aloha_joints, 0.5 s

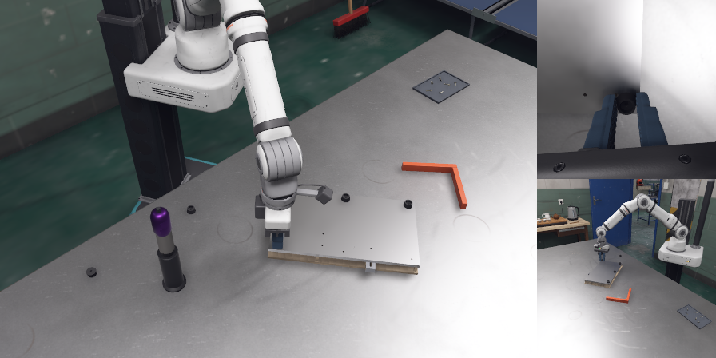R joints 53 51 80 1 49 -69, 440 -511 812, 1 0 -100, 27 -96 0, 18. Torso joints 455. Base. Camera 628 -1152 1651, -22 67 -71, 95 31 0
[0.932, 0.883, 1.404, 0.011, 0.861, -1.212, 0.17, 0.455, 0.000, 0.000, 0.000]

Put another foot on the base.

[0.936, 0.889, 1.413, 0.012, 0.843, -1.216, 0.30, 0.455, 0.000, 0.000, 0.000]
